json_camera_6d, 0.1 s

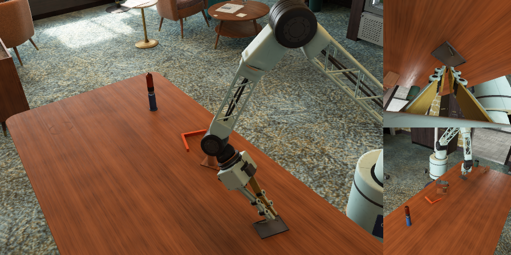R 283 312 1427, 60 79 17, 49 -52 70, 10. Base. Camera 1161, -6 -82 -57
{"arm": {"position": [0.283, 0.312, 1.427], "rotation": [-0.636, 0.334, 0.695, 0.490, -0.521, 0.699], "gripper": 0.010}, "base": [0.000, 0.000, 0.000]}

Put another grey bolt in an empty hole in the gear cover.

{"arm": {"position": [0.279, 0.273, 1.399], "rotation": [-0.630, 0.342, 0.697, 0.488, -0.525, 0.698], "gripper": 0.000}, "base": [0.000, 0.000, 0.000]}
